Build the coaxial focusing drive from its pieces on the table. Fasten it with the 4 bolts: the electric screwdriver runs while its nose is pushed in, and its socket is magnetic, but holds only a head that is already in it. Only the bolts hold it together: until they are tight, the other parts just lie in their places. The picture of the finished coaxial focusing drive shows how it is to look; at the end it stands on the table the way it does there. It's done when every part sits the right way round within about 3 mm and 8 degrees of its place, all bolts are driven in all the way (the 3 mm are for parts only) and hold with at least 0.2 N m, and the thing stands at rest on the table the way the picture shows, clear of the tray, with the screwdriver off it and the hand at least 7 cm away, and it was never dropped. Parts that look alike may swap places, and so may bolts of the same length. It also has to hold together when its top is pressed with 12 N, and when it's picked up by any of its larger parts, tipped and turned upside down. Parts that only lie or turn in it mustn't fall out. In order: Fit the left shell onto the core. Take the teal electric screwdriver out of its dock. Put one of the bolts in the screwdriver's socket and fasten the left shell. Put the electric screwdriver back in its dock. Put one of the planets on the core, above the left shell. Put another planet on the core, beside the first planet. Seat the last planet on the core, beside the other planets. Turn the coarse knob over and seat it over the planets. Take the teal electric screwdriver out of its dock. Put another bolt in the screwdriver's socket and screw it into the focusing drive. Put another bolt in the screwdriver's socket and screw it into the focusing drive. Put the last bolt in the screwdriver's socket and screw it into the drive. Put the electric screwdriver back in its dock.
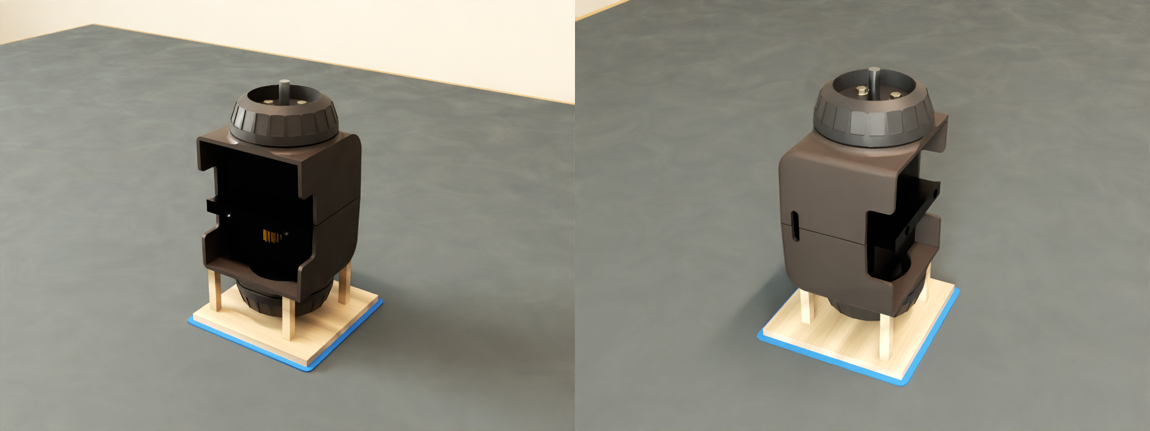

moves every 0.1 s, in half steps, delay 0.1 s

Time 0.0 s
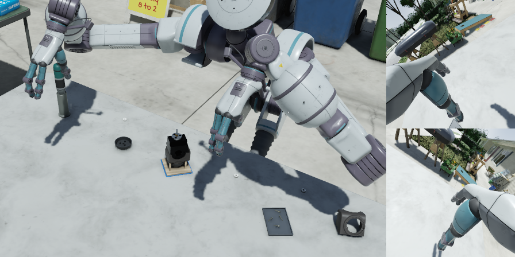C536 R396699574500600500448500414119t521487652i530630654m506630655e395712688 L534693508500600500551500586119t521514652i530370654m506370654e635707501

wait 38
R500502500 L500502500
hold
Re502490508 Le506494504
hold
Re504482514 Le512490507
Re505484515 Le513490509
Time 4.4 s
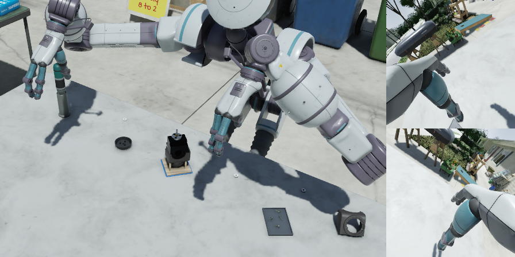C536 R396699574500600500448500414119t521487652i530630654m506630655e395711689 L533693508500600500551500586119t521514652i530370654m506370654e636706502

Re507478519 Le516486510
R500504500e506480517 L500504500e514490511
Re507476519 Le514486511
Re507474519 Le517484512
Re507472521 L500502500e517482512
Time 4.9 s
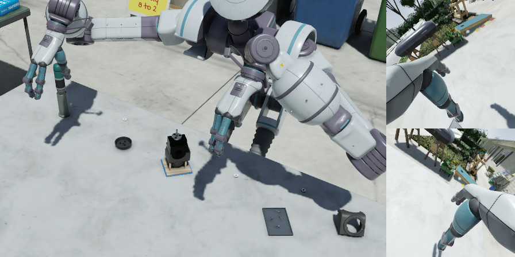C536 R396699574500600500448500414119t521487652i530630654m506630655e396706693 L534694508500600500551500586119t521514652i530370654m506370654e639703504

Re506468522 Le519482513
Re507466523 Le519480513
Re508466523 Le520478515
R500502500e508464523 Le520476515
Re508460523 Le521474517
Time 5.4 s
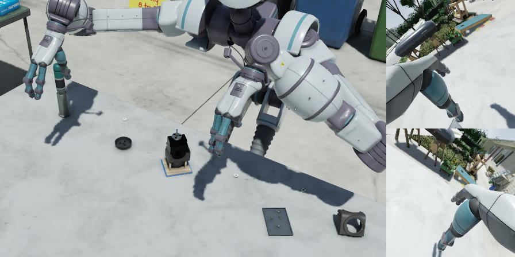C536 R396699574500600500448500414119t521487652i530630654m506630655e398698698 L534694508500600500551500586119t521514652i530370654m506370654e644698507

Re508460523 L500502500e521474517
Re508458523 Le522472518
Re507456521 Le522470518
Re509456520 Le522468518
Re509456520 L500502500e522466518
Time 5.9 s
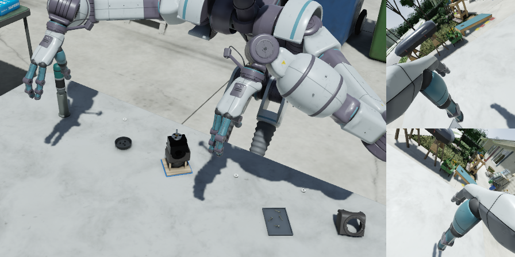C536 R396699574500600500448500414119t521487652i530630654m506630655e400688703 L534694508500600500551500586119t521514652i530370654m506370654e649691511

R500502500e508454518 Le523464520
Re508454518 Le523464520
Re510454517 Le521462521
Re511456515 Le520462524
Re510456513 Le520460524
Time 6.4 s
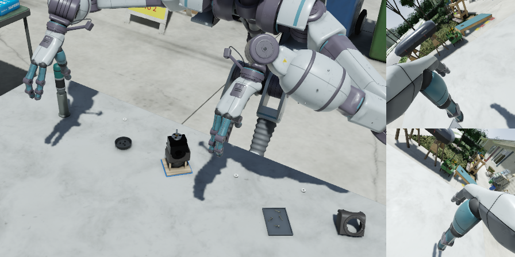C536 R396699574500600500448500414119t521487652i530630654m506630655e402677707 L534694508500600500552500586119t521514652i530370654m506370654e654682516

Re512458512 Le518460525
Re511460510 Le517460523
Re511464508 Le515462524
Re511466508 Le515462522
Re511468506 Le513462523
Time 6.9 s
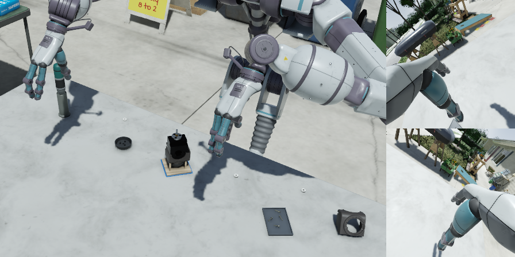C536 R396699574500600500448500414119t521487652i530630654m506630655e405666710 L534694508501600500551500586119t521514652i530370654m506370654e658672521

Re511470506 Le512464521
R500498500e511474506 L501498502e509468520
Re511478504 Le508472518
Re511480504 Le508472518
R500496500 Le506474517
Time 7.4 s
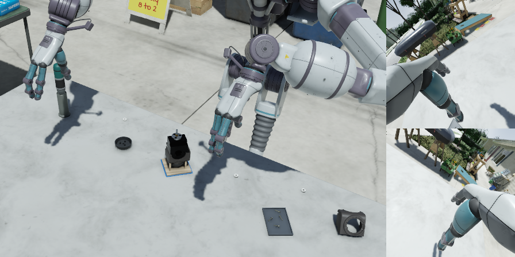C536 R396700574500600500448500414119t521487652i530630654m506630655e408659711 L534694509501600500552500586119t521514652i530370654m506370654e661663527

L500496500e505478515
hold
R500498500 Le502486510
L500498500
R499486498
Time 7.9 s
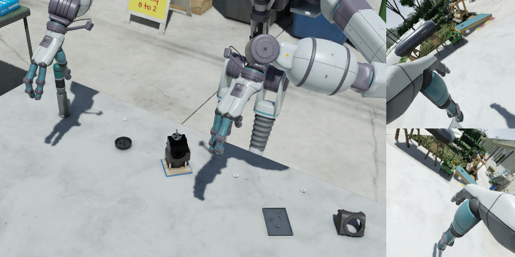C536 R397700575501600501448501414119t521487652i530630654m506630655e410656712 L534695509501600501552499586119t521514652i530370654m506370654e662659530

Le500494504
hold
hold
hold
hold
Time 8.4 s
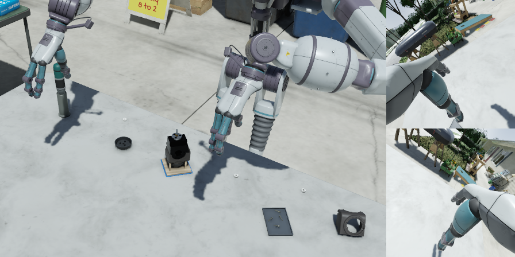C536 R396699574500600500448500414119t521487652i530630654m506630654e411655712 L534693508500600500551500586119t521514652i530370654m506370654e662657531

hold
hold
hold
hold
hold
hold
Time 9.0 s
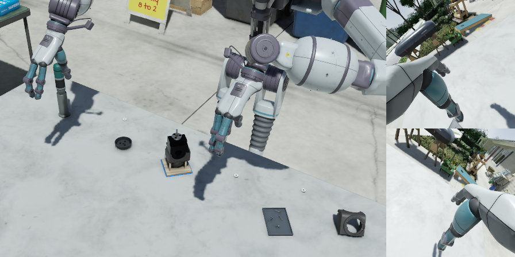C536 R396699574500600500448500414119t521487652i530630654m506630654e410655712 L534694508500600500551500586119t521514652i530370654m506370654e662657531

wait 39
B499501499
B496504496
R500500500 L500500500 B492510491
B487516485
B482522480
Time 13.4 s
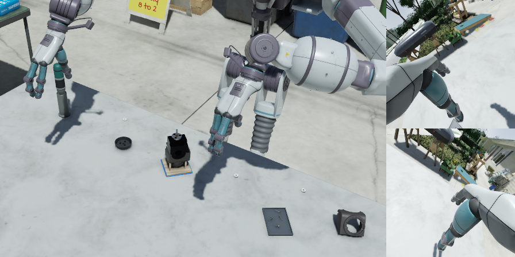C536 R397699576500600500447500415119t521487652i530630654m506630654e413655714 L533694509501600500552500585119t521514652i530370654m506370654e663657530

B478527476
B475531472
B472535468
B470538466
B469539464
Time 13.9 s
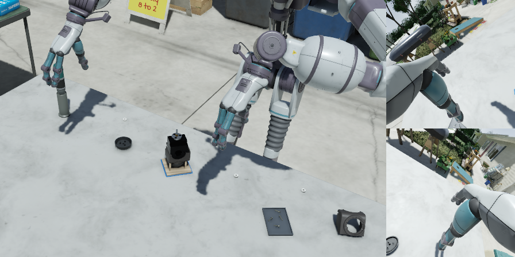C536 R408699594500600500440500420119t521487652i530630654m506630654e436655730 L538693515500600500560500580119t521514652i530370654m506370654e668657525

B469540464
B469540464
B469539465
B471537466
B473534469
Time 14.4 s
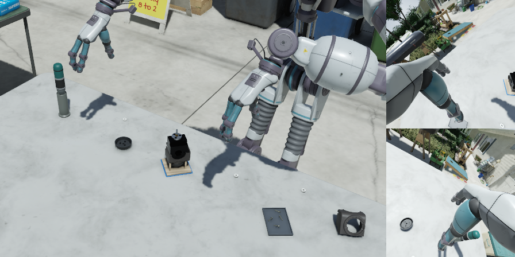C536 R426699618500600500431500428119t521487652i530630654m506630654e470655749 L545693523500600500569500572119t521514652i530370654m506370654e675657516

B476530472
B479526476
B483521481
B487515486
B492509491
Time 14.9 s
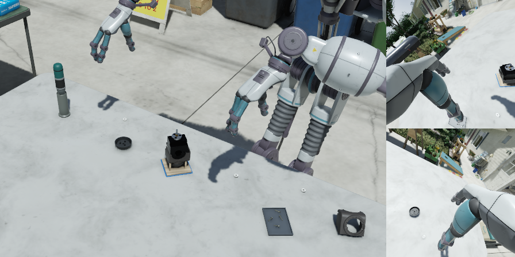C536 R441698633500600500424500435119t521487652i530630654m506630654e498655760 L551693528500600500576500565119t521514652i530370654m506370654e680657509

hold
hold
hold
hold
hold
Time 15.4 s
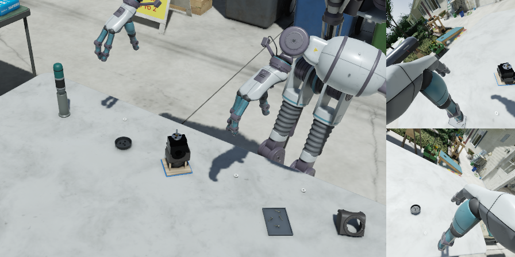C536 R443699636500600500423500436119t521487652i530630654m506630654e502655761 L551693529500600500577500564119t521514652i530370654m506370654e680657507

hold
hold
hold
hold
hold
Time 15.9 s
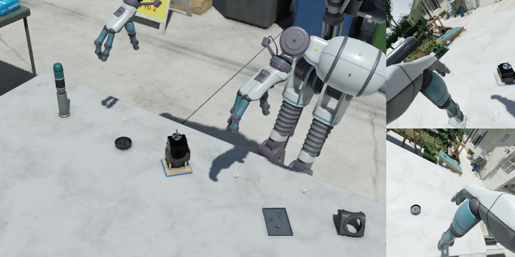C536 R444699636500600500423500436119t521487652i530630654m506630654e502655761 L552693529500600500577500564119t521514652i530370654m506370654e680657507

hold
hold
hold
hold
hold
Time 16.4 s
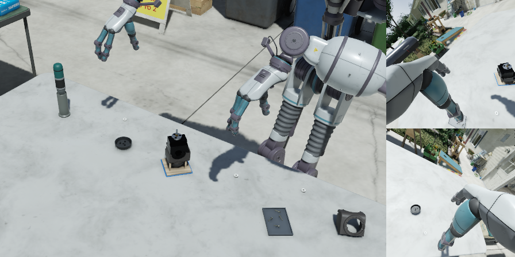C536 R443699636500600500423500436119t521487652i530630654m506630654e502655761 L551693529500600500577500564119t521514652i530370654m506370654e680657507

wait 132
R503502496499500498500
R507504492496500495500
R513506485492502493500
R520506477490502487500
R528508469486502484500
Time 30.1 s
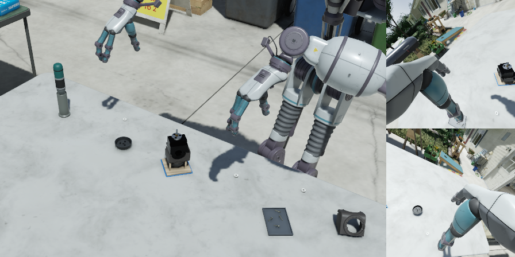C536 R445699634503600497423500437119t521487652i530630654m506630654e502656761 L551693529500600500577500564119t521514652i530370654m506370654e680657507

R533510462482504480500e499508494
R540510457479506474500
R545508450477506469500
R552506445475508465500e499516489
R554502442471510461500
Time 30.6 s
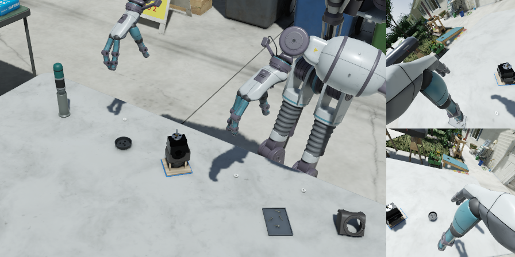C536 R455701624521596482421506439119t521487652i530630654m506630654e502659759 L551693529500600500577500564119t521514652i530370654m506370654e680657507

R557496438469512457500e500516491
R561492436468514451500
R560484435467516447500e502522486
R555476434466518441500
R553470433466520436500e503526483
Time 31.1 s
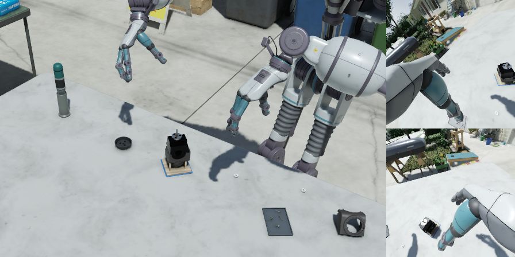C536 R471699607551573455420522444119t521486652i530630654m506630654e502664755 L551693529500600500577500564119t521514652i530370654m506370654e680657507

R547468436468522431500e503528483
R537458438468524427500e505528482
R528454441468526422500e507532481
R515456447468528418500e509536482
R503460450470530412500e509538481
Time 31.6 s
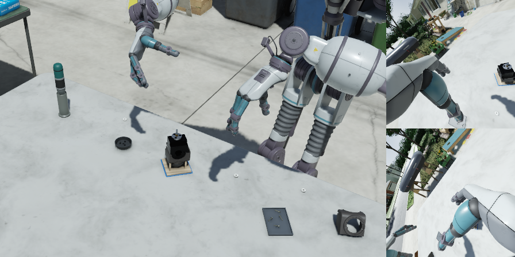C536 R482687589568518429432553449119t521486652i530630654m506630654e503671750 L551693529500600500577500564119t521514652i530370654m506370654e680657507

R488460455473530409500e510538480
R477468460476528405500e512538479
R465478468477528403500
R456484472479528402500e514540478
R451492475478528400500e513536476
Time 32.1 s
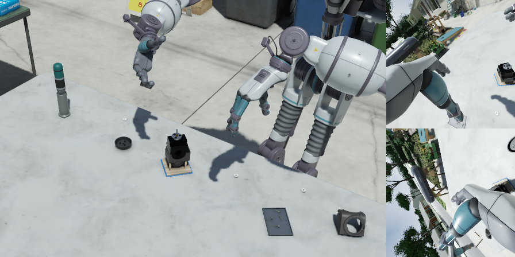C536 R477675578536455418475580445119t521486652i530630654m506630654e505681745 L551693529500600500577500564119t521514652i530370654m506370654e680657507

R445492477478528400500
R447496481478524400500
R450496483478520400500
R455494484476518401500
R461490483475516404500
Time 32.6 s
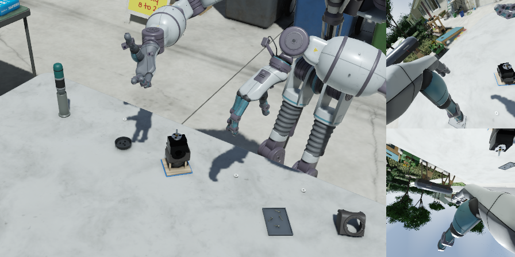C536 R461672573468438429530565430119t521486652i530630654m506630654e509690738 L551694529500600500577500564119t521514652i530370654m506370654e680657507

R470494483476512405500
R480494481477508407500e510528464
R489496481477506409500
R501504478477502407500
R511504477477500409500
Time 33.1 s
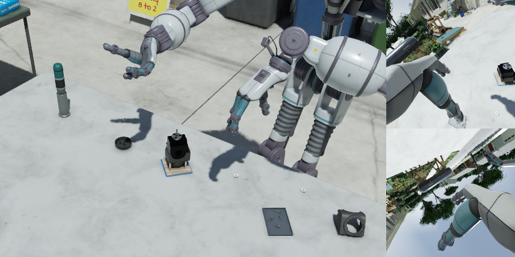C536 R451673569422473444555512417119t521486652i530630654m506630654e512698729 L551694529500600500577500564119t521514652i530370654m506370654e680657507

R520506477483498415500
R529510478484496419500
R534512478486494423500e514522469
R537516480488492426500e517524470
R536518483493492433500e514520474
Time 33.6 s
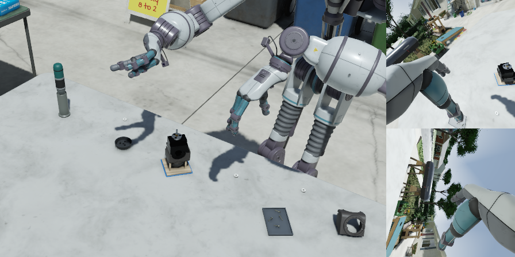C536 R457677564422525443545458421119t521486652i530630654m506630654e515704720 L551693529500600500577500564119t521514652i530370654m506370654e680657507

R533528487497492437500e514518478
R526538490501492445500e513516481
R516548497504494452500e515516484
R506560504509494458500e515514489
R496572511514496465500e512512492
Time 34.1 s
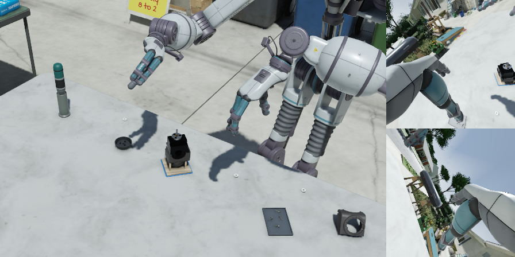C536 R466687560449559438521438424119t521486652i530630654m506630654e519709715 L551693529500600500577500564119t521514652i530370654m506370654e680657507

R490584516517496470500e512510497
R484594523519496475500e513512499
R481588526518496483500e510510502
R483580525516496486500e508508503
R487566524515498489500
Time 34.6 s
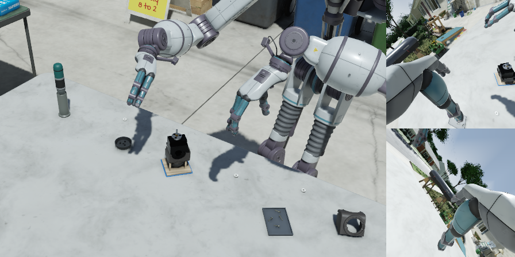C536 R464708565468577446510445417119t521486652i530630654m506630654e522712714 L551693529500600500577500564119t521514652i530370654m506370654e680657507

R489548518512498492500e505504502
R493534514509498496500
R497524508
hold
hold
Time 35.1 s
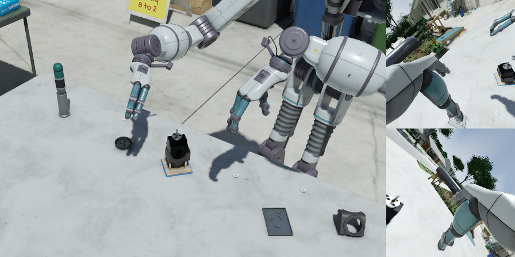C536 R462720570474584452508452413119t521486652i530630654m506630654e523713715 L551693529500600500577500564119t521514652i530370654m506370654e680657507

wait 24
Li502500500m501500500
Li503500500m502500500
Li503500500m503500500
hold
hold
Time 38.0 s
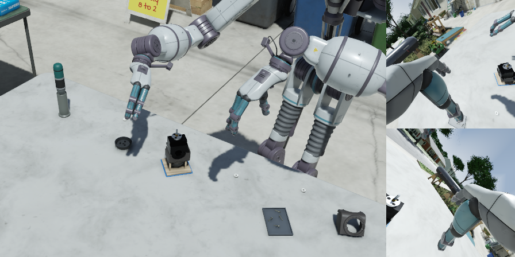C536 R462721570474584452508452412119t521486652i530630654m506630654e523713715 L551693529500600500577500564119t521514652i533371654m508370654e680657507

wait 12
L505500497501496497500t500497501i500506501m500503500
L516500492502488495500t500494501i500508501m500507500
L528500485503478492500t500491501m500510500
L538502478504470489500t500496500i500504500m500505500
L545502474504464485500t500496500m500504500
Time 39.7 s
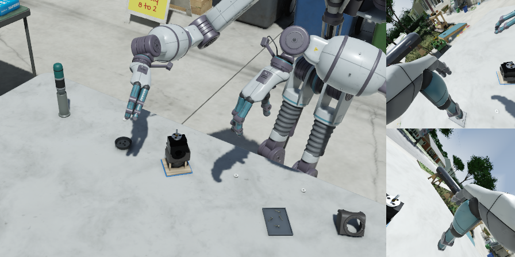C536 R462721570474584452508452412119t521486652i530630654m506630654e523713715 L554693527503600501572497570109t522507653i533378655m509377654e680656507

L550500475503462483500t500494501i500503500
R500502500 L548498475503462483500t500488502i500505501m500506500
L548500475504462485500t499500500i501500500m500501500
L547500474506462484500t500504499m500499500
L548498471505462482500i500497499e498484496
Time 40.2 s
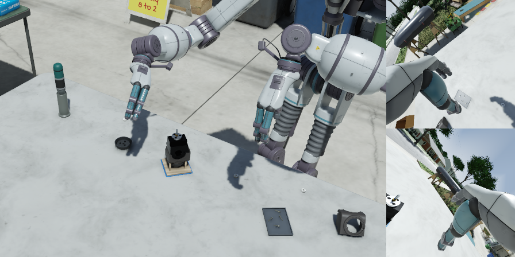C536 R462721570474584452508452412119t521486652i530630654m506630654e523713715 L567694521513599508545487588094t521498654i533383655m509383654e681656507

L548498471505462482500e500464491
L551498472503462483500e506448489
L551502472503462483500e507446488
L547498474506462484500e506446489
L547500474506462484500e505448491
